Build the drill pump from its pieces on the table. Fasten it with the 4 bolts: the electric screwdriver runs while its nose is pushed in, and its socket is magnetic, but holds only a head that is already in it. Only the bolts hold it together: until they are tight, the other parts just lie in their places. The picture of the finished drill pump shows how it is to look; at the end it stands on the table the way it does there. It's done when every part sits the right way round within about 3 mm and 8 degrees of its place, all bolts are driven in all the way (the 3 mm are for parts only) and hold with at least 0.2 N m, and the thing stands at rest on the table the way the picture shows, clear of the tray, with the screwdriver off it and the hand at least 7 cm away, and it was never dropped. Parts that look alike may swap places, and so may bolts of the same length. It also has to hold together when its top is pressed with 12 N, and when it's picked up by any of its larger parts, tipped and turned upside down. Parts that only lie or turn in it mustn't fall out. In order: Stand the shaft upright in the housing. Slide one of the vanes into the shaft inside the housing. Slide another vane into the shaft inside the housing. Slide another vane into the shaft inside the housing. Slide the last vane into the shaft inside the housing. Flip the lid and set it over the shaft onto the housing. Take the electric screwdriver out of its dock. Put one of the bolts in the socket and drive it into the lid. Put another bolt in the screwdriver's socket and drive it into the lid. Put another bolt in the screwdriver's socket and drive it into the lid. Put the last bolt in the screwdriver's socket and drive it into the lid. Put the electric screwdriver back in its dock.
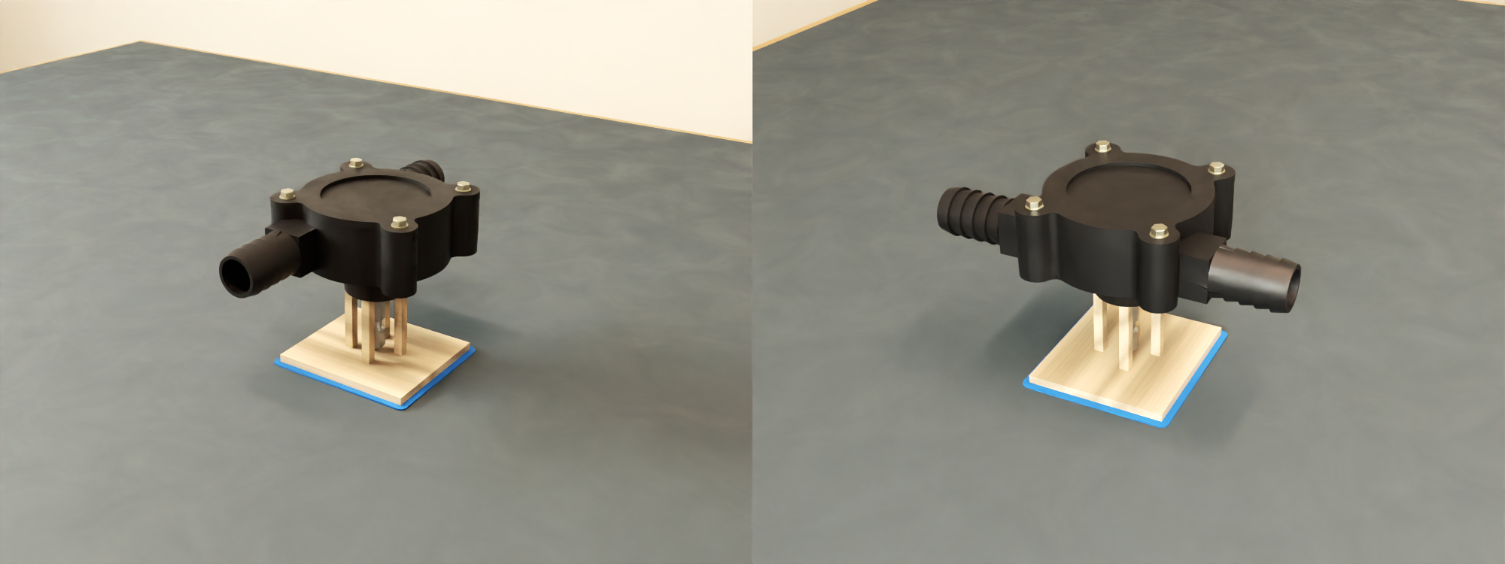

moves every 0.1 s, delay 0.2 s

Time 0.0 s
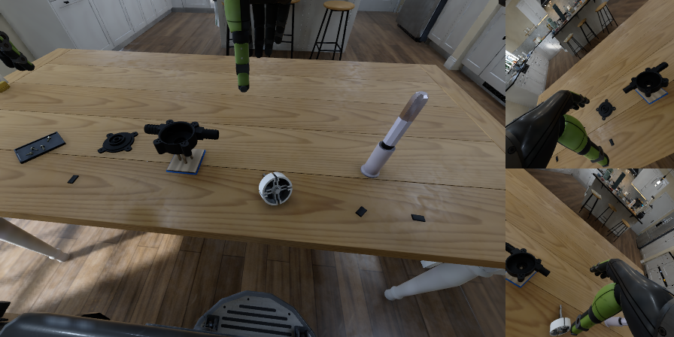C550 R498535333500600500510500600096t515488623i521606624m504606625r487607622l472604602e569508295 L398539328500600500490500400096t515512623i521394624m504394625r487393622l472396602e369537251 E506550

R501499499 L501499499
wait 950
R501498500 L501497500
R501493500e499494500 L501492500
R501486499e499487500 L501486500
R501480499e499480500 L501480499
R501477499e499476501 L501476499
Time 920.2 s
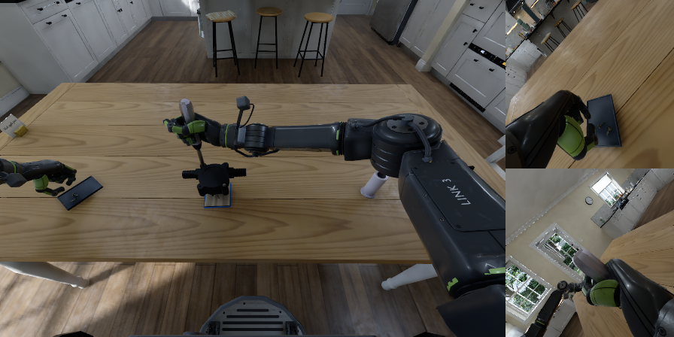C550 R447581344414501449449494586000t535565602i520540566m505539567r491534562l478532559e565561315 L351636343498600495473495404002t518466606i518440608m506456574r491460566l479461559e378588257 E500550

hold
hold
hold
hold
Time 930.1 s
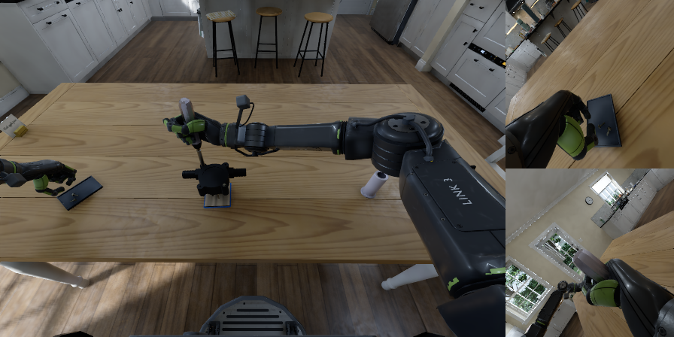C550 R447581344414501449449495586000t535565601i520540566m506539567r491533562l478532559e565561315 L352636343498600495473495404002t518466606i518440608m506456574r491460566l479461559e378588257 E500550

R500474495502501501500
R499477493506501504500m500505488
R497482490510501508500
R495492483514502508500
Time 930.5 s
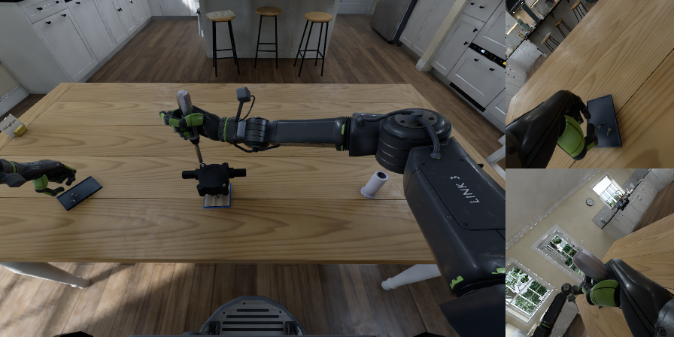C550 R447573343413500450450492586000t535565602i520540566m505539567r491533562l478532559e567559314 L351636342498600495473495404002t518466606i518440608m506456574r491460566l479461559e378588256 E500550

R494499477516504507500
R492504472516505503500r499511493
R490507468517506499500
R491510467516505494500 L501498498
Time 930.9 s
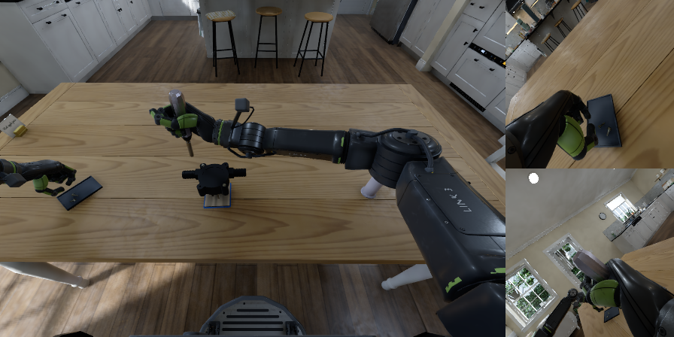C550 R444571335411500453456469584000t535565602i520540566m505539567r491533562l478532559e568575311 L351636342498600495473495404002t518466606i518440608m506456574r491460566l479461559e378588256 E500550

R492513469515505491500
R493514472515503489500
R493514474514502487500t499503497r498511493
R493513476513500487500
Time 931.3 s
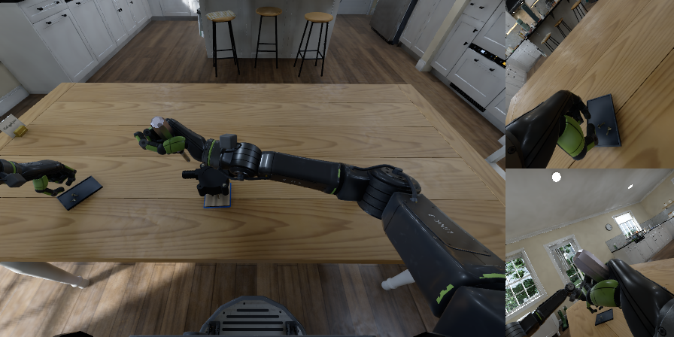C550 R440577323409518463458454578000t535565602i520540566m505539566r491534562l478532559e566591305 L351636342498600495473495404002t518466606i518440608m506456574r491460566l479461559e378588256 E500550

R493513477513498487500
R495514477514497486500
R497514479514496487500
R497515480514494489500t499502499
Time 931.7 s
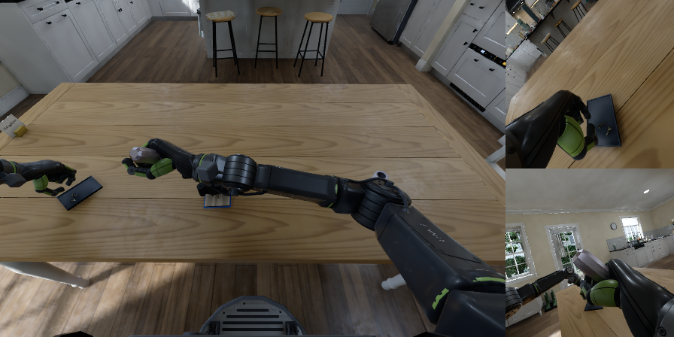C550 R437585313415542468449448568000t535566601i520540566m505539566r490534562l478532559e565592305 L351636343498600495473495404002t518466606i518440608m506456574r491460566l479461559e378588256 E500550

R497516480514493490500m501505488r499511493
R499518481515491491500
R500518482515490493500e495483508
R500518482515490495500
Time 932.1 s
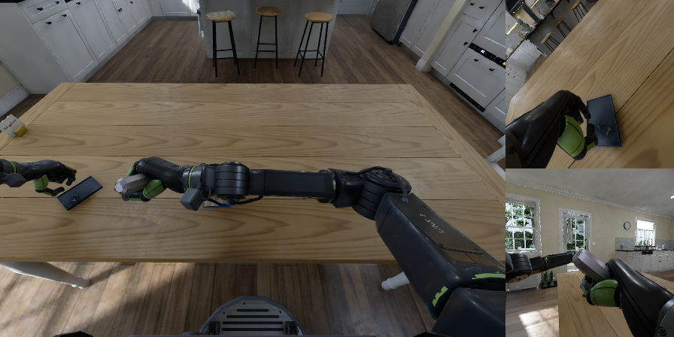C550 R435593305426561472435444551000t535566601i520540566m506539566r490534562l478532559e563584309 L352636343498600495473495404002t518466606i518440608m506456574r491460566l479461559e378588256 E500550

R501518480515489497500t499502499m500505488
R501518480514489498500
R500518481512491500500e493504499
R499515483509493500500
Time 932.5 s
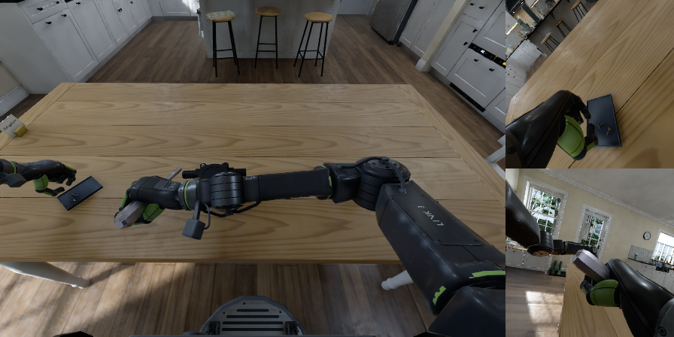C550 R436602297434571476425439527000t535565601i520540566m506539566r490534562l478532559e561580310 L352636343498600495473495404002t518466606i518440608m506456574r491460566l479461559e378588256 E500550

R500510485506495500500t499502499
R501503491
R501500496
R501499499501500500500
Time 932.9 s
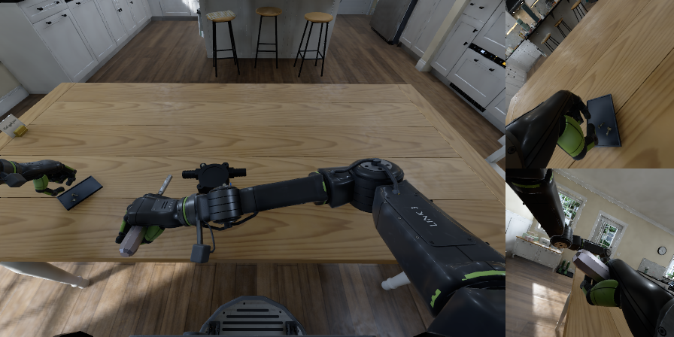C550 R435609291435573479424437513000t535565602i520540566m506539566r490534562l478532559e560584309 L352636343498600495473495404002t518466606i518440608m506456574r491460566l479461559e378588257 E500550

hold
hold
Rr499511492
Rt499503499
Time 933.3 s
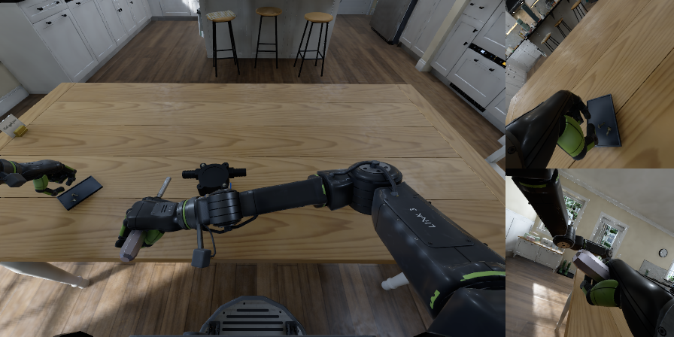C550 R435609290435573479424436512000t535565602i520540566m505539566r491534562l478532559e560584309 L352636343498600495473495404002t518466606i518440608m506456574r491460566l479461559e378588256 E500550

hold
hold
Rm499505488
hold
hold
hold
Rm500505488
hold
Rr499511493l501508492
hold
hold
Rt499503497
hold
hold
hold
hold
hold
Rm501505488l500508492
hold
Rt500502499
hold
hold
hold
hold
Rm500505489
hold
hold
hold
hold
Rt499502499
Rm499505489
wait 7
Rt499503499m500505489
hold
hold
hold
hold
hold
Rm501505489 L501501499
Rt499503497 L503509499500502500500
L504516498500503500500
L503518498500504500500
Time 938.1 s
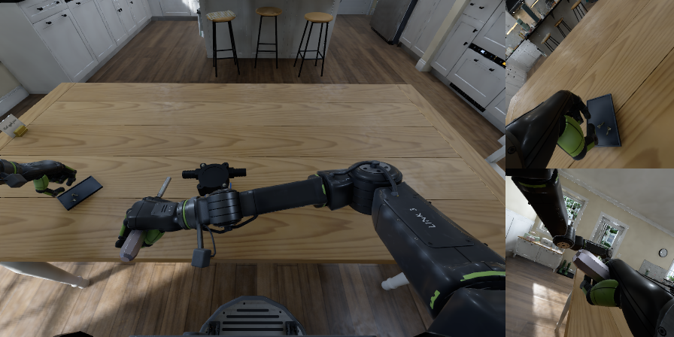C550 R435609290435573479424436512000t535565602i520540566m506539566r491534562l478532559e560584309 L352638343498600495472495404002t518466606i518440608m506456574r491460566l479461559e379588257 E500550

L502516498500503500500
L502511498
Rl500508492 L501506498
Rm500505489
